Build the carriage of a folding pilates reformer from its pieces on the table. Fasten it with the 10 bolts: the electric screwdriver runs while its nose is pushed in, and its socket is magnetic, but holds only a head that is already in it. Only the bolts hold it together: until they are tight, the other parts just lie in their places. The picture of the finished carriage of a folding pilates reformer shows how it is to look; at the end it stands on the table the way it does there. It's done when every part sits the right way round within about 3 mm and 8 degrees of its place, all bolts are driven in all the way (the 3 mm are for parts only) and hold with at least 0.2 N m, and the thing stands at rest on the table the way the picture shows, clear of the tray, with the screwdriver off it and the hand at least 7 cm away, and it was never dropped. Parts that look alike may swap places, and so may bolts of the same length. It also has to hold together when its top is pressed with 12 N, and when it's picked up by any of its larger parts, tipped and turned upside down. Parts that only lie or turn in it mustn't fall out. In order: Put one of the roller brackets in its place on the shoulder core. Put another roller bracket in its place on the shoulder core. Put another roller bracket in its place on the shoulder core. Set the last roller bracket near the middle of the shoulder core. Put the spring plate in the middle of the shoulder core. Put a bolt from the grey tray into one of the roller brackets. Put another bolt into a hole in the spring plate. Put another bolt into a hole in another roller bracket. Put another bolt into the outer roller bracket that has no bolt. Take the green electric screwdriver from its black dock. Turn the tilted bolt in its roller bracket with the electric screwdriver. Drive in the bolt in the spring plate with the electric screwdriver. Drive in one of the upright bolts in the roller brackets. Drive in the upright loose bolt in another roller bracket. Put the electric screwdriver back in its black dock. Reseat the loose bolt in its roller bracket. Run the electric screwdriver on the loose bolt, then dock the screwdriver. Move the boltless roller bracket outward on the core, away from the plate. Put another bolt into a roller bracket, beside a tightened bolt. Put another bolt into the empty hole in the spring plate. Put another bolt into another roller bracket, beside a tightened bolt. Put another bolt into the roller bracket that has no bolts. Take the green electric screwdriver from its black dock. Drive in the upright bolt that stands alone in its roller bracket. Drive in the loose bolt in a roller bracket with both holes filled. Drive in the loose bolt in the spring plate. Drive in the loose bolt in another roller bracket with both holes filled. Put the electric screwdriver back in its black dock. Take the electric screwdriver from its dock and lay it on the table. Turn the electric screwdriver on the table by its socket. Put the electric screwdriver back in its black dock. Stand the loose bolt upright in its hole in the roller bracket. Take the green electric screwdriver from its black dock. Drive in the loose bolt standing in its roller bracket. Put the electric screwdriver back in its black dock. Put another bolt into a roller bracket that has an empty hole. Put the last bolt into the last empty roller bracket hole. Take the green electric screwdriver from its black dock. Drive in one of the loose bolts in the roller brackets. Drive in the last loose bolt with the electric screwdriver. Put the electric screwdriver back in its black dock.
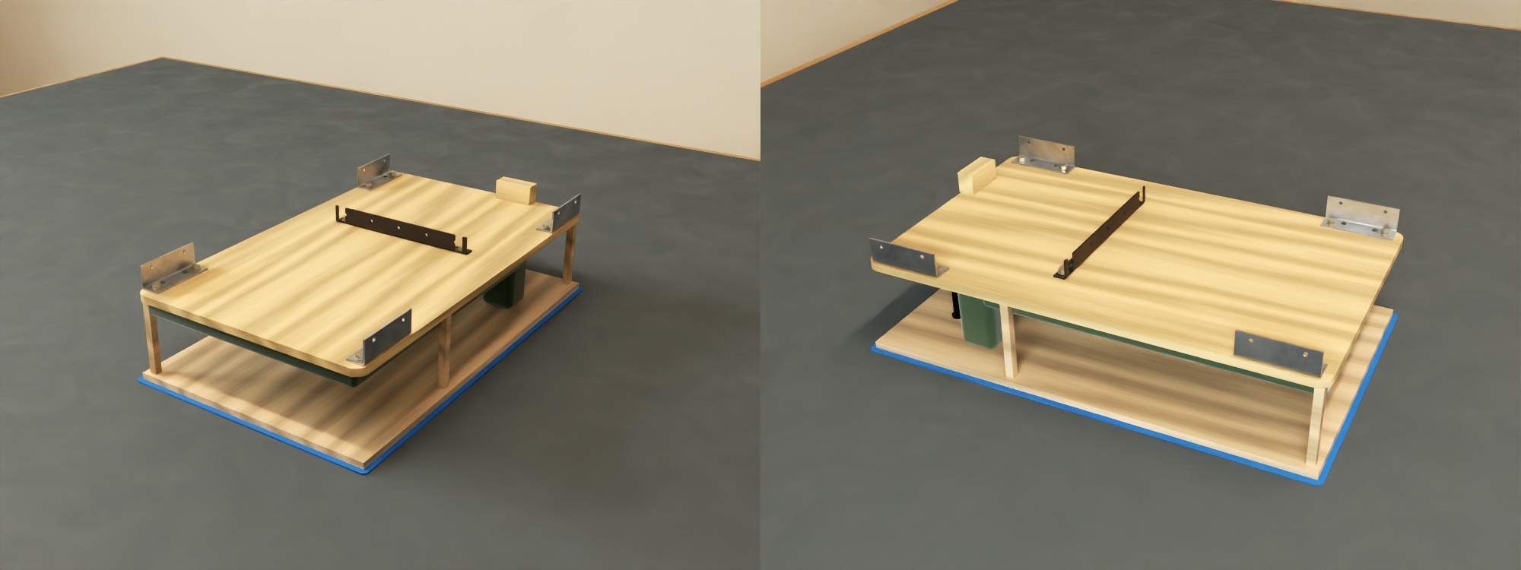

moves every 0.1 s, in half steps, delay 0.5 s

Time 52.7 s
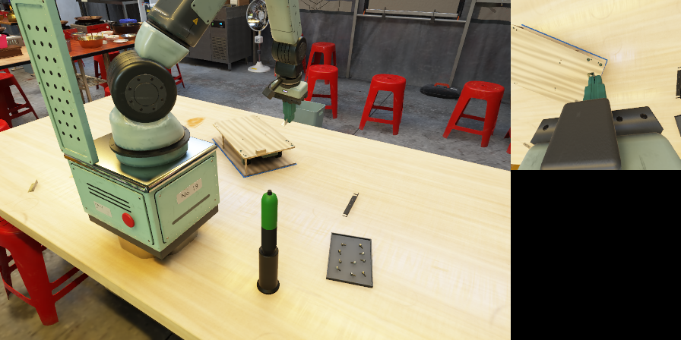C531 R527604494507597525585507448000e500481437

hold
R498502501497494500500
R498508504493480498500
R497514508490468495500
R497516508489462494500
R495514507489462494500
R495514507489464496500e515518508
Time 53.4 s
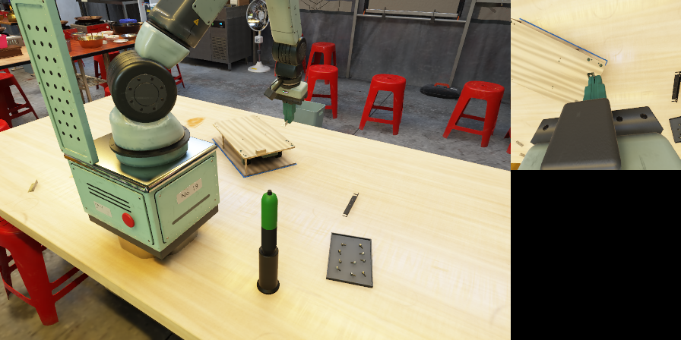C531 R526604494506597524587507450000e500481437

R497514508489464496500
R498516507489462496500
R497514508490462498500
R498514507489462499500
